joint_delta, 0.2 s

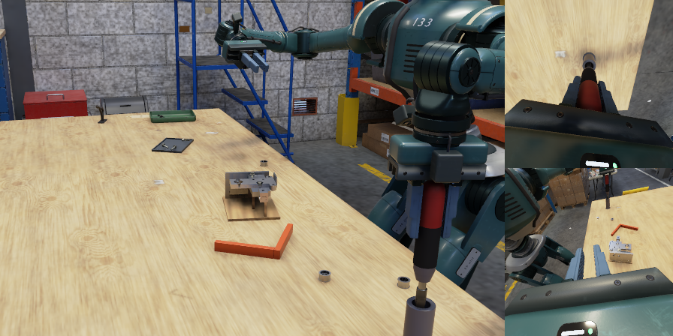R joints 51 72 -45 98 -31 83 -78, 397 -239 1055, -16 93 -33, 99 17 1, 19. L joints 90 70 -82 56 -94 96 -120, 462 602 962, 0 0 -100, -96 29 0, 31. Torso joints 363. Base. Camera 911 1180 1267, -31 -90 -31, -95 33 1

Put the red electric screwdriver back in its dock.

R499501500500501500500500 L467504497504510465500470 B500500500
